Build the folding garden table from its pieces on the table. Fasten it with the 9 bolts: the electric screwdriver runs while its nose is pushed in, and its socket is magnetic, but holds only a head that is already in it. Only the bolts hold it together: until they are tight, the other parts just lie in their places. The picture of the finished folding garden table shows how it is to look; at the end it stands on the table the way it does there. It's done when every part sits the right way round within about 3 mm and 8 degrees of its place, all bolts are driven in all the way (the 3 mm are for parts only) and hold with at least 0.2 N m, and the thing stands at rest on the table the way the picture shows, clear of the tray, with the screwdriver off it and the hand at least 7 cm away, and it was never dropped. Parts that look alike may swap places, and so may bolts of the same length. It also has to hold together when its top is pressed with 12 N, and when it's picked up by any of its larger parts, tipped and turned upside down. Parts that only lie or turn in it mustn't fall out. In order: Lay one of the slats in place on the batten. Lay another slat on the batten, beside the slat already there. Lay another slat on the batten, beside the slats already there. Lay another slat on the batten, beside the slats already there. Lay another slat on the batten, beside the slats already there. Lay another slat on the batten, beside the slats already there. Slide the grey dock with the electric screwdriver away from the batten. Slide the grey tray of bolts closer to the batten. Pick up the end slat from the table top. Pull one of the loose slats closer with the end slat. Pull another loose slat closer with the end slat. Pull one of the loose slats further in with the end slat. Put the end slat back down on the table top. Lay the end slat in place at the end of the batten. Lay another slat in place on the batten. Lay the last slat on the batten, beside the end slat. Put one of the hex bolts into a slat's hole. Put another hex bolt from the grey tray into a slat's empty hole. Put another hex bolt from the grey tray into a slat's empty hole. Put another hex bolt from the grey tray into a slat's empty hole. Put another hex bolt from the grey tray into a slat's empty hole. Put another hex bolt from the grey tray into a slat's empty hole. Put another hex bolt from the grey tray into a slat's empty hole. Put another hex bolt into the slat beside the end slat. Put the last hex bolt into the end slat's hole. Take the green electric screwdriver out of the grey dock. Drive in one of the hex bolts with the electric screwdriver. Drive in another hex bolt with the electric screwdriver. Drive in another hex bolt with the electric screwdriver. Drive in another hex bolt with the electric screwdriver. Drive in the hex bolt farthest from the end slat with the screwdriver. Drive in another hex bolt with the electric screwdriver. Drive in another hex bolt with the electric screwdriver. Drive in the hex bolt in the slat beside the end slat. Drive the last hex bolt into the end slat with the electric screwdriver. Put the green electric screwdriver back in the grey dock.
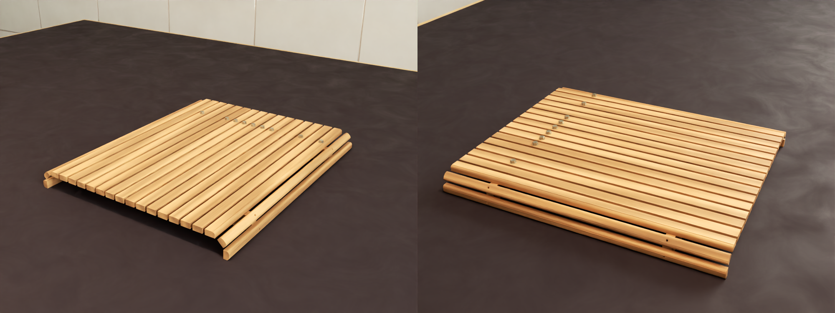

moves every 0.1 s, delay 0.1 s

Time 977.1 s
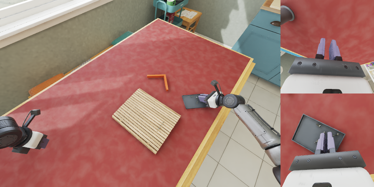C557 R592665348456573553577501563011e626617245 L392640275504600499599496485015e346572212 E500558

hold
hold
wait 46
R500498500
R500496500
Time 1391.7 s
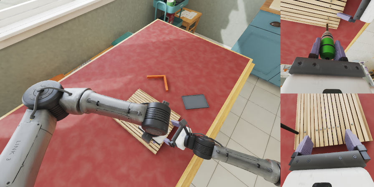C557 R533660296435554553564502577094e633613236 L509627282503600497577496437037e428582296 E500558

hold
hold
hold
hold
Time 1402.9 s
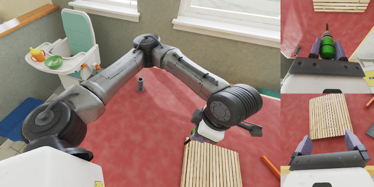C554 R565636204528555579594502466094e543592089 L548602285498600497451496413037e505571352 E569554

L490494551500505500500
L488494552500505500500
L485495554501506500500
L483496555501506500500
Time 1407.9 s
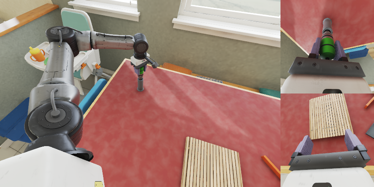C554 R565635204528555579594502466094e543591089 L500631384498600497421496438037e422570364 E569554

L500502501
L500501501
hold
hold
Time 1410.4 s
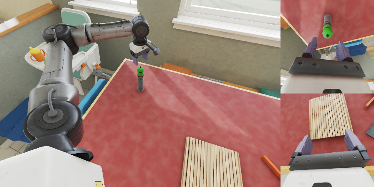C554 R565635204528555579594502466094e543591089 L500610384498600498421497438056e421569364 E569554

L500497500
hold
hold
hold
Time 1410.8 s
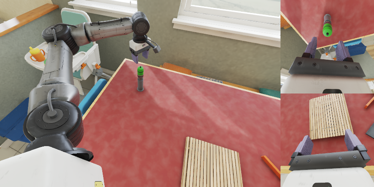C554 R565635204528555579594502466094e543591089 L500607384498600498421497438056e421568364 E569554

hold
hold
hold
hold
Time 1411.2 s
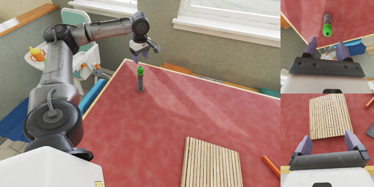C554 R565635204528555579594502466094e543591089 L500608384498600498421497438056e421568364 E569554

hold
hold
hold
hold
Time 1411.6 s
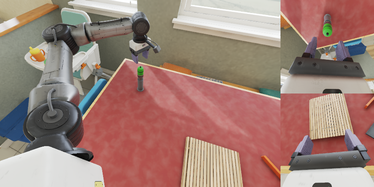C554 R565635204528555579594502466094e543591089 L500608384498600498421497438056e421568364 E569554

done
